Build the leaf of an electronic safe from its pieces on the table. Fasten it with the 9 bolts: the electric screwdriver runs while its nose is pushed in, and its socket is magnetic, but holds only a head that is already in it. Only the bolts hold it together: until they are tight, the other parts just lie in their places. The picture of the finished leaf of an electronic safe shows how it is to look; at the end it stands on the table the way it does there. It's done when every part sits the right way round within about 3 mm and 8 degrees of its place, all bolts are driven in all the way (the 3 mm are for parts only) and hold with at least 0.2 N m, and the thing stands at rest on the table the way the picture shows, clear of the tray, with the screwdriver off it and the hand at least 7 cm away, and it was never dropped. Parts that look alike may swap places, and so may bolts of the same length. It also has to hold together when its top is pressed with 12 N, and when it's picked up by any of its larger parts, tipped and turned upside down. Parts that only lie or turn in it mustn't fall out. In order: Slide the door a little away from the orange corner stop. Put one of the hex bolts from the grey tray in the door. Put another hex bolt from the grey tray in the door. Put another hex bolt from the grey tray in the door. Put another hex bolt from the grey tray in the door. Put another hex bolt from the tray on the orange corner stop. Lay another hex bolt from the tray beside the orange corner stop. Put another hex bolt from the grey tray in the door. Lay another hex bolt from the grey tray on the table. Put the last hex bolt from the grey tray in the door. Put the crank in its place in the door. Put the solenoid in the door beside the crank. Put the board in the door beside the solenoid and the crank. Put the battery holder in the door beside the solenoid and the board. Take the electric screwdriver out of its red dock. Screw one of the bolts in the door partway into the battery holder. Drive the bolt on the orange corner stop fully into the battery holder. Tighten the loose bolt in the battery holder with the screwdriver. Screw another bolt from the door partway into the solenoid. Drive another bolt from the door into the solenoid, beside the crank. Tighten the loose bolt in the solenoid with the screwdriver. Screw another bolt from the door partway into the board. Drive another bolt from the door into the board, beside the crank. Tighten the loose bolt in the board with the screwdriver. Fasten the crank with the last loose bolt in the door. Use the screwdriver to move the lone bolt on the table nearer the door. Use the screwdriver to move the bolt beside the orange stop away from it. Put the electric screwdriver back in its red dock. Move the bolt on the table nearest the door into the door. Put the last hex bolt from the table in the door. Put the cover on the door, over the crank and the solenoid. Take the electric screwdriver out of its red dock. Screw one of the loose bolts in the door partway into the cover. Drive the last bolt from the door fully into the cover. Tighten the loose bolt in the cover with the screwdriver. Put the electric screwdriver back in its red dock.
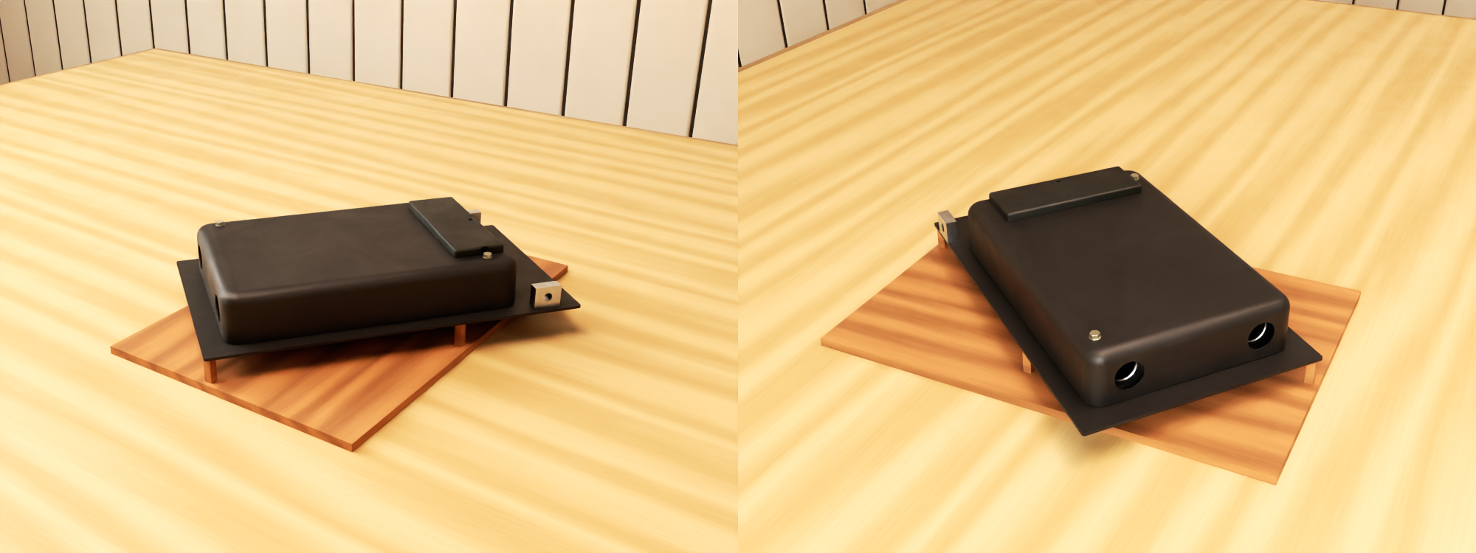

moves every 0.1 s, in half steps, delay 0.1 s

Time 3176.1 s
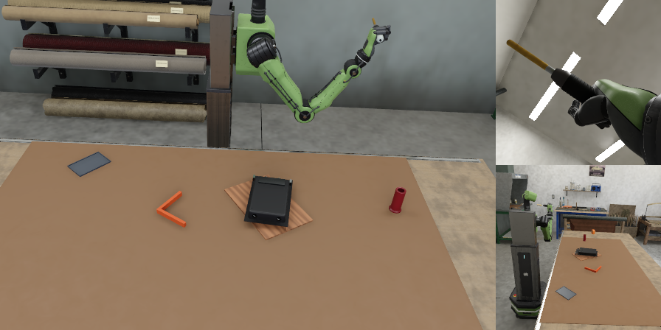C537 R654668715593464499465407503000t535563603i520537568m506536568r491533563e573765710

R499442502e487432503
R499452502m500509490e483440502
R500468503e482454503
Rr500508491e482472503
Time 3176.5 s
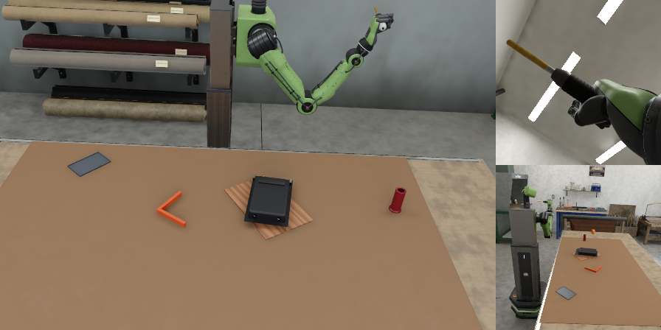C537 R654655715593465499465407503000t535563603i520537568m506536568r491533563e573752710

Re487488503
Rm499509490e493494502
Re495492503
R499496502i500508491e493492502
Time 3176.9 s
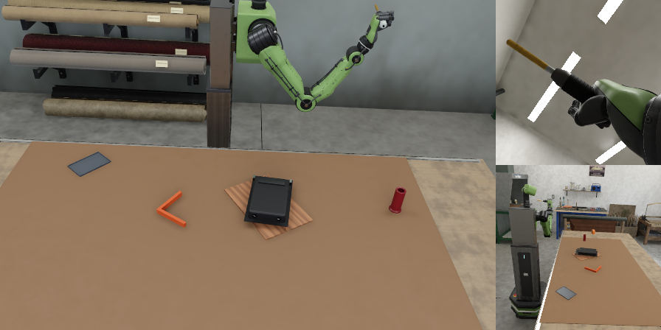C537 R654655715594465499465407503000t535563603i520537568m506536568r491533563e573752710

hold
hold
R498500499500500503500r499508490 B500500492
R496498492496502502500 B500500477
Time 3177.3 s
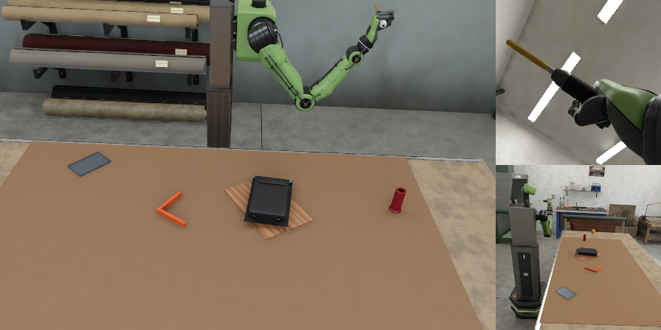C537 R654655715593465499465407503000t535563603i519537568m505536568r491533563e571751710

R489494478490504502500i501508491 B500500459
R486492466488506503500 B500500445
R486488465488506503500 B500500435
R493490471488504504500m501509490 B500500430
